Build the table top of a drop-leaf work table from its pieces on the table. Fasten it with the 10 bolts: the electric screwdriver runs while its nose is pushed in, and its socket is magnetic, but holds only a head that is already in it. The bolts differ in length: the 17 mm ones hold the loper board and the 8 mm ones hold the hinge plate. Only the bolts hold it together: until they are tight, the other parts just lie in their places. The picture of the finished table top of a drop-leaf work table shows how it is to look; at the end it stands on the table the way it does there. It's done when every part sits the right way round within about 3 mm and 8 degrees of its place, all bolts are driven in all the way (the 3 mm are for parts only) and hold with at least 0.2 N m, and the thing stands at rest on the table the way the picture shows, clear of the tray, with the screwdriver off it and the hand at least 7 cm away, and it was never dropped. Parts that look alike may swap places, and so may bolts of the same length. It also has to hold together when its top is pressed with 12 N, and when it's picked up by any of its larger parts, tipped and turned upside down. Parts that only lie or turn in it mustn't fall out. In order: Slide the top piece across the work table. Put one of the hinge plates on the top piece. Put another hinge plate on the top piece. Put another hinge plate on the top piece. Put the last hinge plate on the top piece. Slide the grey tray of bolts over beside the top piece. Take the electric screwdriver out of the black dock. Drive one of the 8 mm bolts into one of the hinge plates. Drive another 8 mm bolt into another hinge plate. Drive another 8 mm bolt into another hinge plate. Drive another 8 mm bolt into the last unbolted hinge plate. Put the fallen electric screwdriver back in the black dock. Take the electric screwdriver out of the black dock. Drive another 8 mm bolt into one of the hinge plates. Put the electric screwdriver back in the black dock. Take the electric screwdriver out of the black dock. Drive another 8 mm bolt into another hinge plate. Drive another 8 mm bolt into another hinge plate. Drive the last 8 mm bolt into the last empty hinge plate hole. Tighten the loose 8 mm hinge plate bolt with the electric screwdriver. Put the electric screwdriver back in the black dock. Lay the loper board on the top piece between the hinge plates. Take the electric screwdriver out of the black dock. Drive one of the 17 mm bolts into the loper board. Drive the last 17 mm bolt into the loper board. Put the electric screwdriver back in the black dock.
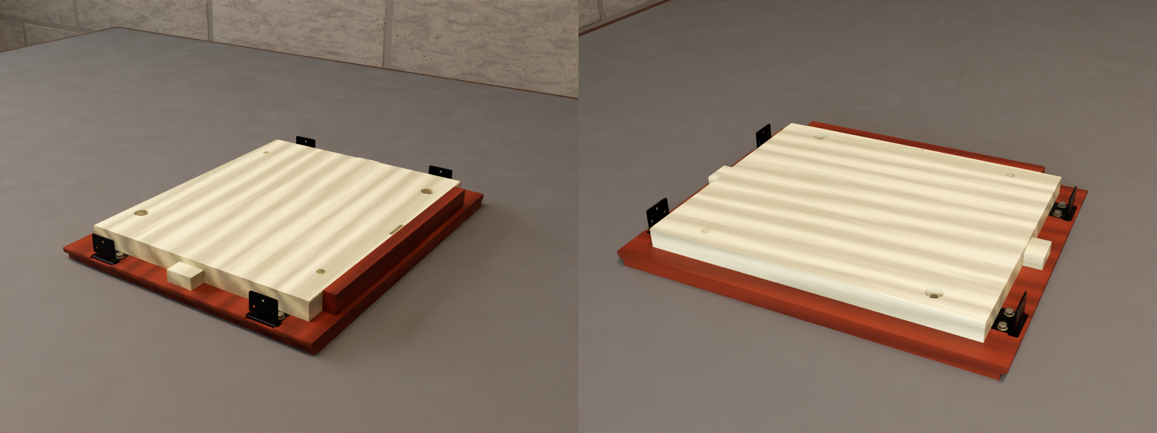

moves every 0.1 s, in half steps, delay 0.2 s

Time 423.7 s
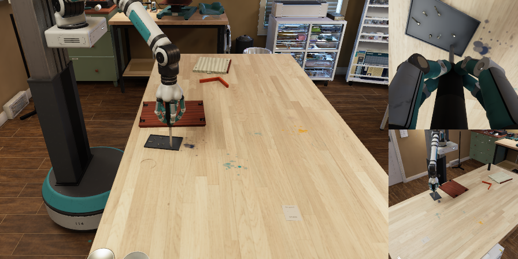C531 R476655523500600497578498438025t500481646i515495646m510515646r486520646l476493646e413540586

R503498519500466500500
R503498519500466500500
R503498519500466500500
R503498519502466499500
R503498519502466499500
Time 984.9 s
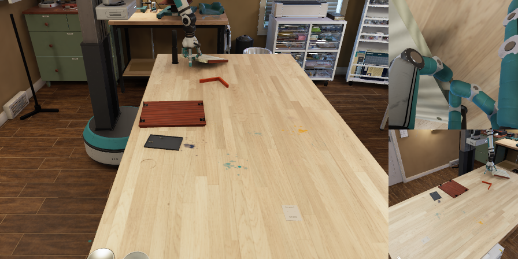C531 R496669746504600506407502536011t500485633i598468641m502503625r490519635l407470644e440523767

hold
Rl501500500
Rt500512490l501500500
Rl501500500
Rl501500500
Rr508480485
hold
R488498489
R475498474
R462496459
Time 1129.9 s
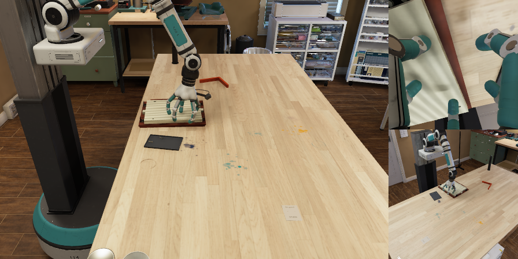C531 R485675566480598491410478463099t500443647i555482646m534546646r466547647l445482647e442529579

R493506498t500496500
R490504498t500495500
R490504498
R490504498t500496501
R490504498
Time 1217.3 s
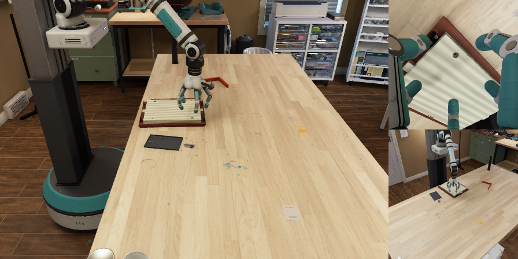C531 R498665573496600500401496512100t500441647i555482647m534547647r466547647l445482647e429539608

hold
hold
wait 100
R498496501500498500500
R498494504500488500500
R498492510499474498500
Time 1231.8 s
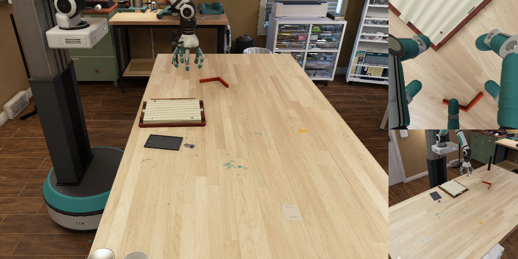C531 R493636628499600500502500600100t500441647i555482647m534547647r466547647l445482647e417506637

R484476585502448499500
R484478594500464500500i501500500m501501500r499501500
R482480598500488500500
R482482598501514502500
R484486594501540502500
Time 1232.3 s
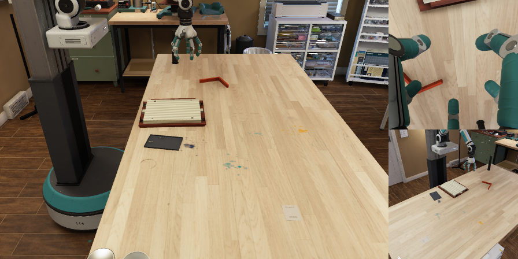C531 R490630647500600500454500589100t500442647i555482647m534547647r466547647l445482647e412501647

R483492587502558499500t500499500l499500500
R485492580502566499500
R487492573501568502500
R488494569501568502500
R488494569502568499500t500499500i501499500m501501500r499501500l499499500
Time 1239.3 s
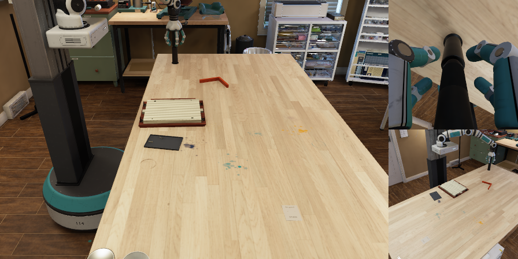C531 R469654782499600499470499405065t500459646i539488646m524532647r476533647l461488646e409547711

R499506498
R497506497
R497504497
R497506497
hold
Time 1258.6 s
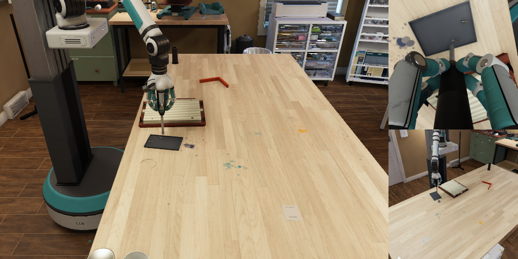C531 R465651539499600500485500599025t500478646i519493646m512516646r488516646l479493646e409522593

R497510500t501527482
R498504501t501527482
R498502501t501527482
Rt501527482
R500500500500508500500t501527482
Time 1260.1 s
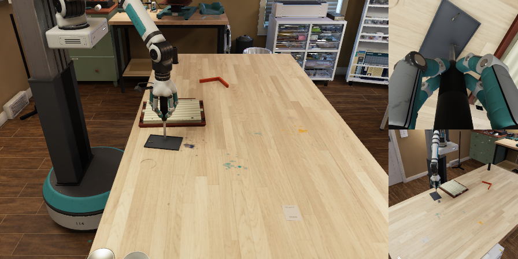C531 R469655535499600501560500580025t500479646i519493646m512516646r488516646l479493646e411529590

R510500499500556500500t501527482
R510500499499556498500t501527482
R508500501499556498500t501527482
R508500501500558500500t501527482
R508500501502558499500t501527482
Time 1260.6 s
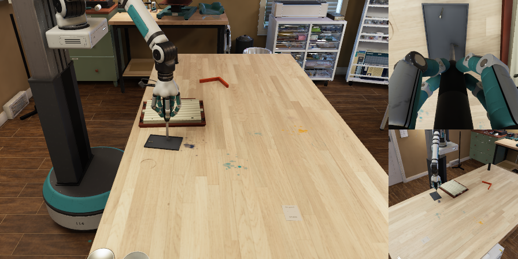C531 R471655534499600501590501544025t500478646i519493646m512516646r488516646l479493646e412531590

R507500502500556497500t501527482
R507500502499556498500t501527482
R508500503500556500500t501527482
R508500503500556500500t501527482
R507500505500556500500t501527482
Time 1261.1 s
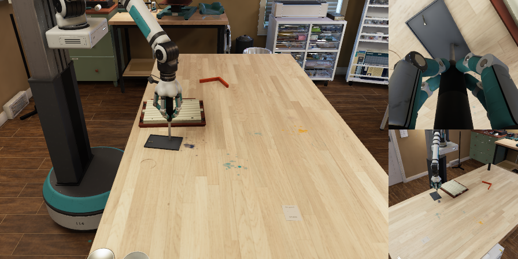C531 R474655533499600501599501487025t500478646i519493646m512516646r488516646l479493646e413533590

R507500508499556498500t501527482
R507500508500554497500t501527482
R509500508502548499500t501527482i470510480
R511500509500536500500t501527482r522466467
R512500514500518500500t501527482
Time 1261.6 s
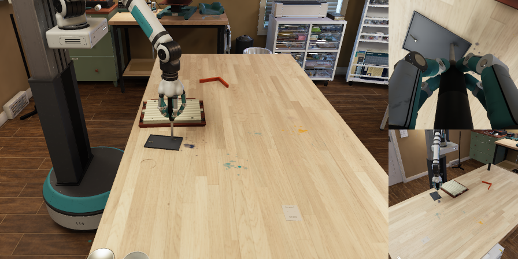C531 R477655534500600501580500439025t500478646i519493646m512516646r488516646l479493646e414534590

R510500515t501527482
R509500516t501527482l534513475
R505500514500498497500t501527482
R502500511500488497500t501527482
R501500507500478500500t501527482l534512475
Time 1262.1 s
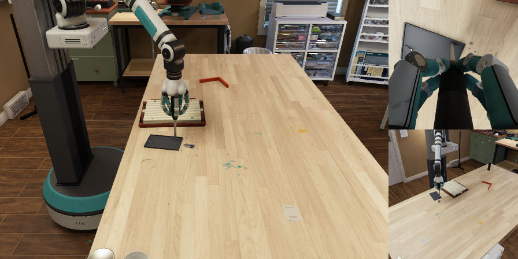C531 R480655537500600500572501430025t500478646i519493646m511516646r488516646l479493646e416534591

R500500503500472500500t501527482
R500500500502472499500t501527482m477468469
R498498501t501527482r523467467
R498496501500494500500t501527482
Rt501527482
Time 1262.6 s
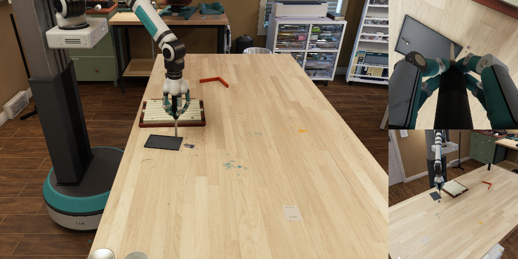C531 R480655538500600501584500445025t500478646i519493646m511516646r488516646l479493646e416534592

R497494503t501527482
R497492503t501527482
Rt501527482
R498490501t501527482
R498490501t501527482
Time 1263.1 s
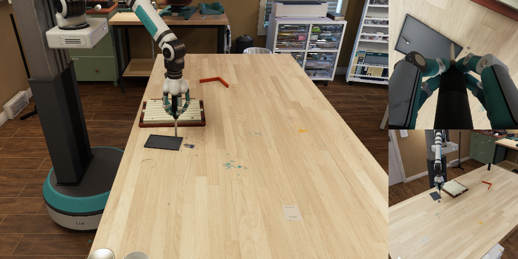C531 R480655538500600501584500446025t500478646i519493646m512516646r488516646l479493646e416534592

Rt501527482
Rt501527482
Rt501527482
Rt501527482
Rt501527482
Rt501527482
R490488501500506494500t501527482
R482480500501512489500t501527482
R466480501502524477500t501527482
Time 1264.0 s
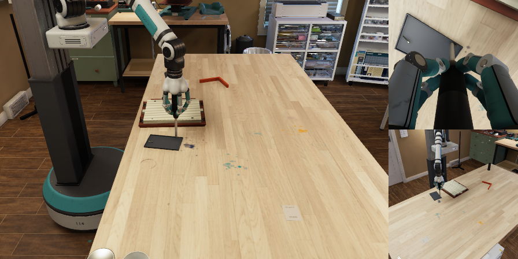C531 R480654538500600501584500446025t500478646i519493646m512516646r488516646l479493646e416533592

R452488502502534466500t501527482
R444498503505538464500t501527482
R446504502508536464500t501527482
R453506501509532468500t501527482
R457508500510528472500t501527482
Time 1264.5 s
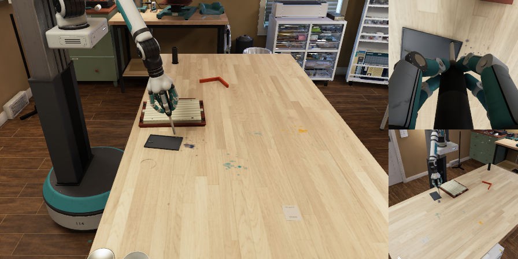C531 R470652538526596500564483425025t500478646i519493646m512516646r488516646l479493646e406520591

R462510502512526474500t501527482
R463510500512526474500t501527482
R462514502513526473500t501527482
R457518503516528467500t501527482
R454524503521530463500t501527482
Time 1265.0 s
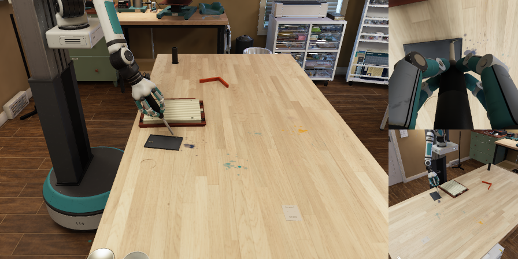C531 R460655538550586500537478410025t500478646i519493646m512516646r488516646l479493646e396517586

R452530500527532458500t501527481
R452536500530532455500t501527481m477469469
R452542500531530454500t501527482l534511475
R459546501531524454500t501527482
R464548502527518458500t501527482
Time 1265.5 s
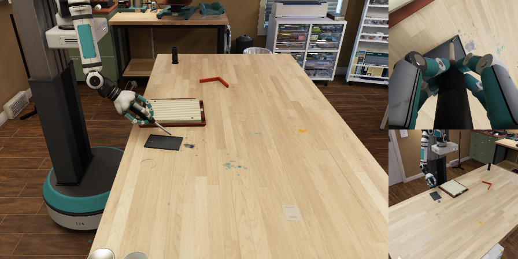C531 R449663538578562499503494400025t500478646i519493646m511516646r488516646l479493646e387527574

R474542504519512467500t501527482
R484534503510506475500t501527482
R491520502504502486500t501527482
R494508502500500494500t501527482
Rt501527482
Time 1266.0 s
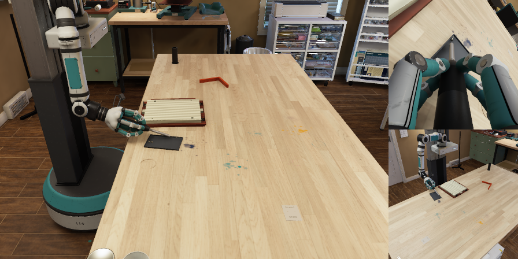C531 R443674538594535497492514401025t500478646i519494646m511516646r488516646l479493646e378552561

Rt501527482
R501496502t501527482
Rt501527482
Rt501527482
Rt501527482i471509480
Rt501527482r524467467
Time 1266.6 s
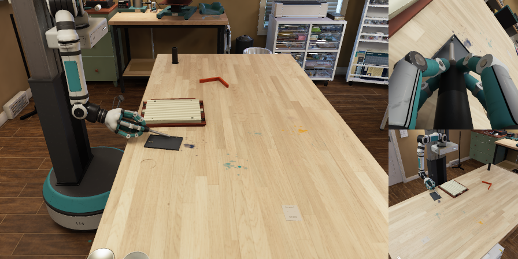C531 R443675538594534498492514401025t500478646i519493646m511516646r488516646l479493646e377554561

Rt501527482
Rt501527482
Rt501527482
Rt501527482
Rt501527482
Rt501527482l534510475
Rt501527482m477468469
Rt501527482
Rt501527482
Rt501527482
R503500500t501527482
R508502501t501527482
R514504504498500501500t501527482
R515504505t501527482
R511502506t501527482
R509500508t501527482
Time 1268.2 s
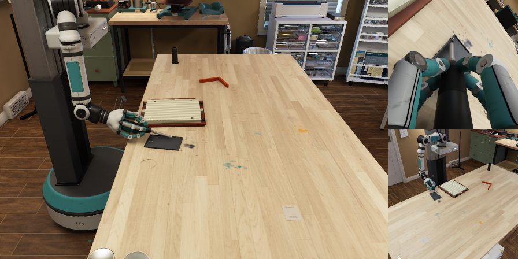C531 R445676538594535497492514401025t500478646i519493646m511516646r488516646l479493646e379555561

R509498508t501527482
R511498506t501527482
R508498503t501527482
R507498502t501527482
R507496502t501527482
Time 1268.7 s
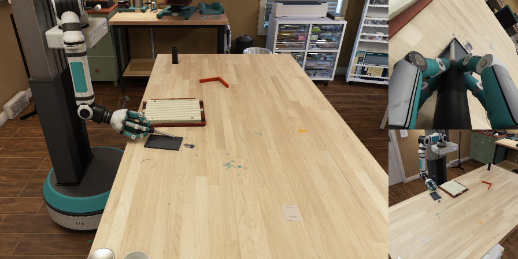C531 R448676539594534497492513401025t500478646i519494646m511516646r488516646l479493646e382556562

R508496501t501527482
R508496501t501527482
R507498502t501527482m478468469
R507498502t501527482
R507498502t501527482
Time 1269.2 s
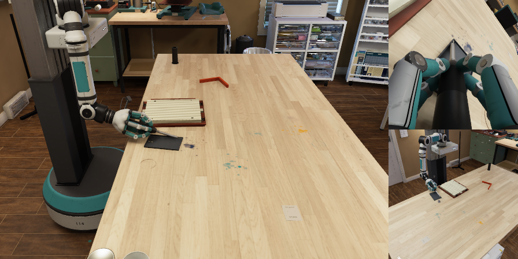C531 R450676538594534497492513401025t500478646i519494646m511516646r488516646l479493646e383556562

R504498502517504501500t501527482
R504498502540512500500t501527482
R504498502555518500500t501527482
R504498502559520501500t501527482i471508481
R504498502559520501500t501527482
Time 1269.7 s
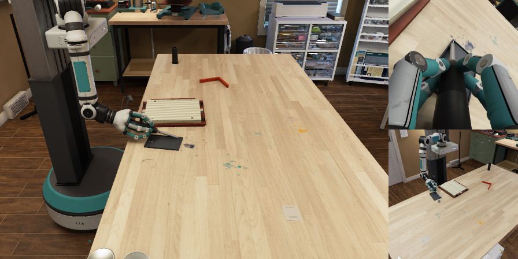C531 R451676538594535497487527405025t500478646i519493646m511516646r488516646l479493646e384556563

R503498503561520500500t501527482
R501498502561520500500t501527482i470509480
R503500503559520501500t501527482m477469469l535509475
R503500503559520501500t501527482
R503500503561522500500t501527482
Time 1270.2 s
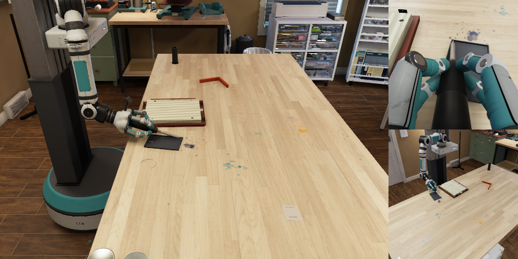C531 R451676538593536498470576442025t500478646i519493646m512515646r488516646l479493646e384555563

R503500503561520500500t501527482
R503498503559520501500t501527482
R503498503559520501500t501527482
R503498503559520501500t501527482
R503498503561520500500t501528482
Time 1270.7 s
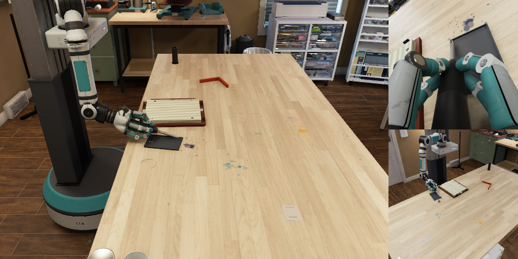C531 R451676538593536499464593498025t500478646i519493646m512515646r488516646l479493646e384555563

R503496503561520500500t501528482i471510480
R503496503559520501500t501528482
R503496503559520501500t501528481
R503496503559520501500t501528481
R504496502561520500500t501528482
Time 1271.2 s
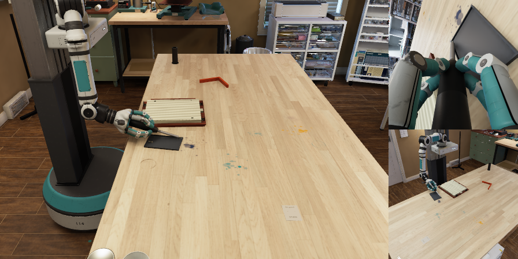C531 R452676539593536501469578554025t500478646i519493646m512515646r488516646l479493646e384555563

R504496502561520500500t501528482
R503496503559520501500t501528482
R503496503544516502500t501528481l535509475
R503498503521506500500t501528481
Rt501528481
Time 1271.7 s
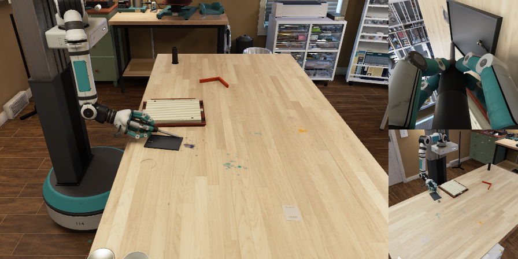C531 R452675539593535502484538591024t500478646i519493646m512515646r488516646l479493646e384555563

Rt501528481
Rt501528481
Rt501528481
R501494502t501528481
R496488498t501528481
R495480497494496502500t501528481
R495474497482492510500t501528481r523467467l535509475
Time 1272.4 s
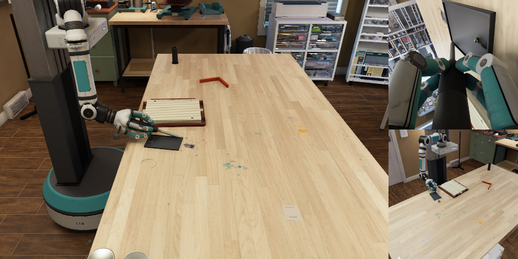C531 R452675539594535502486533593024t500478646i519493646m512515646r488516646l479492646e384555563

R499470498470486518500t501528482m476470470
R503464500459480523500t501528482
R507462499451474526500t501528481
R511462498451470529500t501528481
R514462501453468531500t501528482m477469470
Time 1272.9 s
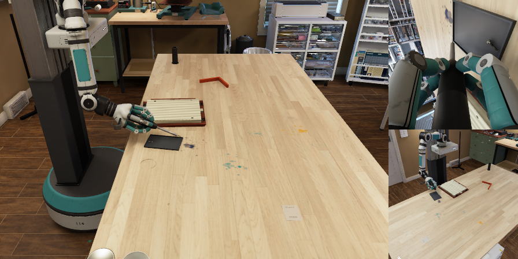C531 R451669538589546503472549583025t500478646i519493646m511515646r488516646l479492646e384543566

R517464501454466529500t501528482
R518466500457462530500t501528482
R520468499460460530500t501528482
R521468500460458530500t501528482
R523470502463456530500t501528482
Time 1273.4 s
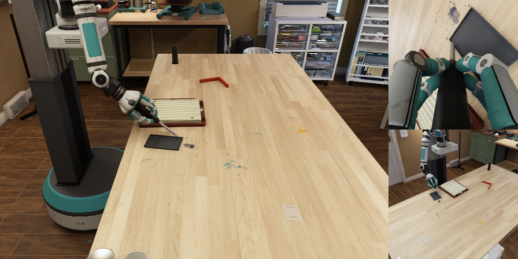C531 R455661537571570502436564541025t500478646i519493646m511515646r488516646l479492646e390526576

R524472500467454529500t501528482
R524474500470454529500t501528482
R525476502472454529500t501528482
R525478502477454528500t501528481
R527480503478452527500t501528481
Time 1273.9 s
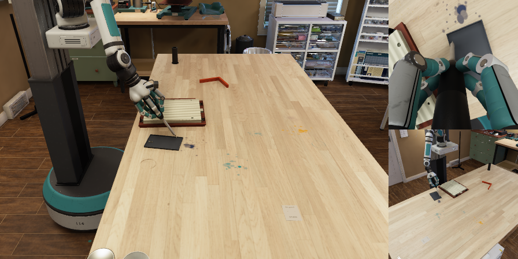C531 R460655537551586501414551493025t500478646i519493646m511515646r488516646l479492646e396518585

R528482502480450528500t501528481
R530484501482446531500t501528481m478469470
R533484501485444532500t501528481l535510475
R531488502489446530500t501528481
R528490502492452528500t501528481
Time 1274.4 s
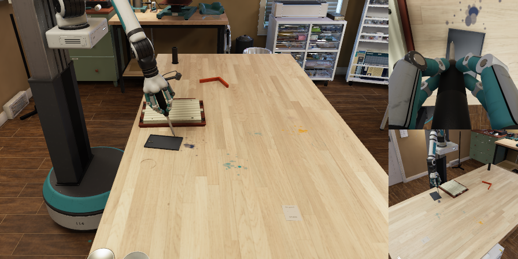C531 R469651537523597499421518441024t500478646i519493646m511515646r488516646l479492646e404519591

R523492502496460522500t501528481
R517494504498472515500t501528481i470509480
R508496503498482510500t501528481
Rt501528481
Rt501528481
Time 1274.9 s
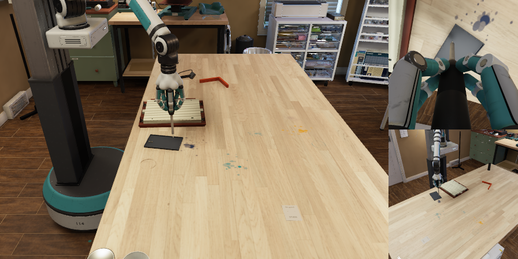C531 R475649537500600498450499414024t500478646i519493646m511515646r488516646l479492646e413527593

R498496501t501528481
Rt501528481
Rt501528481
Rt501528481
Rt501528481
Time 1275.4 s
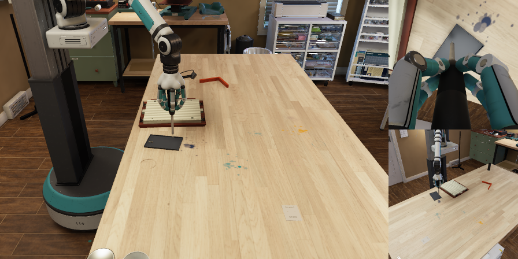C531 R476649537499600497453497412024t500478646i519493646m511515646r488516646l479492646e414528593

Rt501528481
Rt501528481
Rt501528481
Rt501528481
Rt501528481
Rt501528481
Rt501528481m478470471
Rt501528481
Rt501528481
Rt501528481
Rt501528481
Rt501528481
Rt501528481
Rt501528481
Rt501528481
Rt501528481
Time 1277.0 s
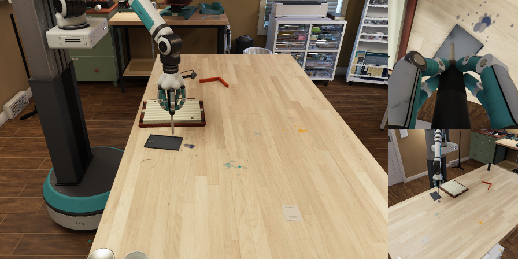C531 R476649537499600497453497412024t500478646i519493646m511515646r488516646l479492646e414528593

Rt501528481
Rt501528481
Rt501528481
Rt501528481
Rt501528481
Rt501528481
Rt501528481
Rt501528481
Rt501528481
Rt501528481
Rt501528481
Rt501528481
Rt501528481
Rt501528481
Rt501528481
Rt501528481r523467467
Rt501528481l535509474
Rt501528481
Rt501528481
Rt501528481
Rt501528481
Rt501528481
Rt501528481
Rt501528481i470508480
Rt501528481
Rt501528481
Rt501528481i470509480
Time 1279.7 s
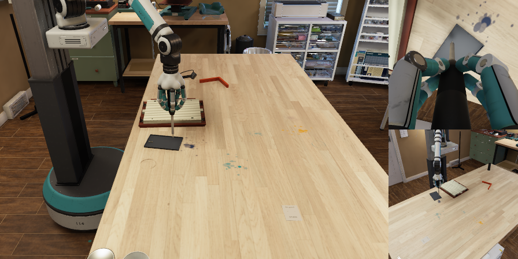C531 R476649537499600497453497412024t500478646i519493646m511515646r488516646l479492646e414528593

Rt501528481
Rt501528481
Rt501528481m478470472
Rt501528481
Rt501528481
Rt501528481
Rt501528481
Rt501528481
Rt501528481
Rt501528481
Rt501528481
Rt501528481
Rt501528481
Rt501528481
Rt501528481
Rt501528481
R500488506t501528481
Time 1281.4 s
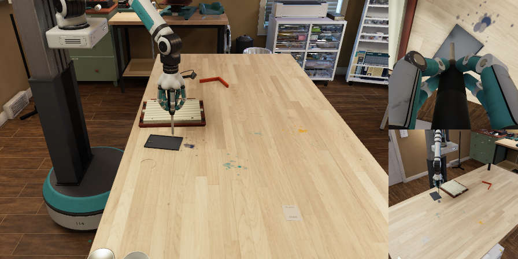C531 R476649537499600497453497412024t500478646i519493646m511515646r488516646l479492646e414528593

R505476514t501528481
R512464529500502500500t501528481
R525458547501504502500t501528481r522467467
R535462562501506502500t501528481
R540474574500510500500t501528481
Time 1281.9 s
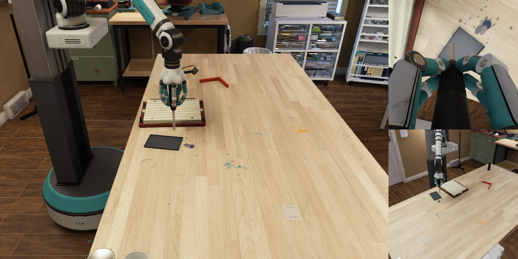C531 R478646539499600498452497412024t500478646i519493646m511515646r488516646l479492646e413525595

R541484578500512500500t501528481
R543488579503512500500t501528481r523468468
R542490575503510500500t501528481i470508480m479470472
R538492568500510500500t501528481
R528496553500508500500t501528481
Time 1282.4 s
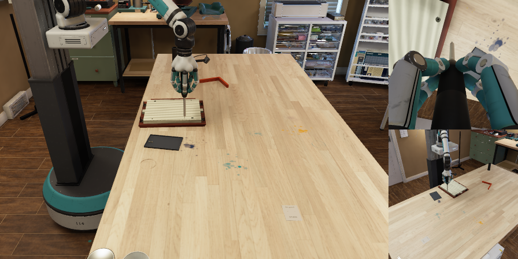C531 R490640561498600499444498417024t500478646i519493646m511515646r488515646l479492646e418521605

R516504534t501528481
R506510516502502499500t501528481
R502510506t501528481
R498506501t501528481
Rt501528481
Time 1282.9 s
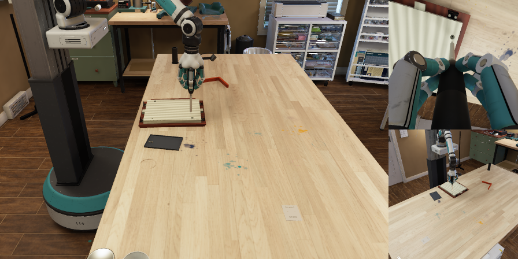C531 R496641571498600499440498420024t500478646i519493646m511515646r488516646l479492646e421522610

Rt501528481
Rt501528481
Rt501528481
Rt501529481
Rt501529481
Rt501528481i470509480r522467468l536509474
Rt501528481m478471473
Rt501529481
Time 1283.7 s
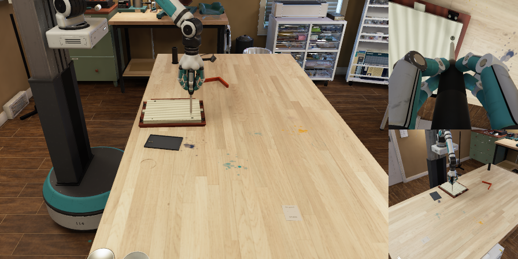C531 R496642571498600499440498420024t500478646i519493646m511515646r488516646l479492646e422523610

Rt501529481
Rt501529481
Rt501529481
Rt501529481m479471473
Rt501529481
Rt501529481
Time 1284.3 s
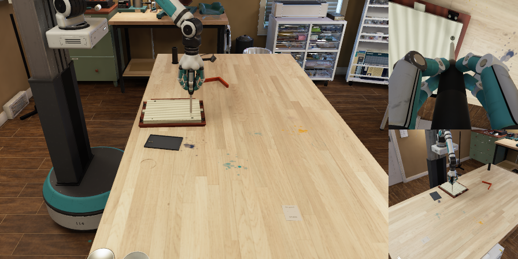C531 R496642571498600499440498420024t500478646i519493646m511515646r488515646l479492646e422523610

Rt501529481
Rt501529481
Rt501529481
Rt501529481
Rt501529481
Rt501529481
Rt501529481
Rt501529481i469508480r523468468
Rt501529480
Rt501529480
Rt501529480i469508479r522468468
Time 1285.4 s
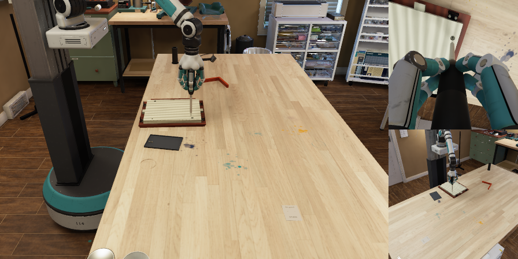C531 R496642571498600499440498420024t500478646i519493646m511515646r488516646l479492646e422523610

Rt501529480
R501498502t501529480
R504502502t501529480m479471473
R505504503t501529480
R503506503t501529480
R501506502t501529480
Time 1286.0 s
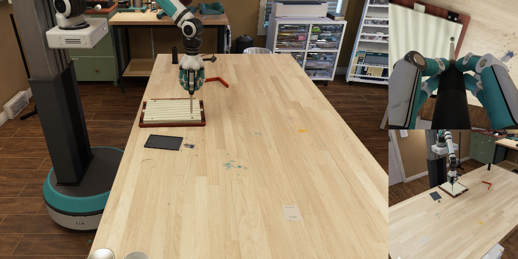C531 R496643571498600499440498420024t500478646i519493646m511515646r488516646l479492646e422523610

R500506500t501529480
R498506501t501529480
R498506501t501529480
R498506501t501529480
R498506501t501529480
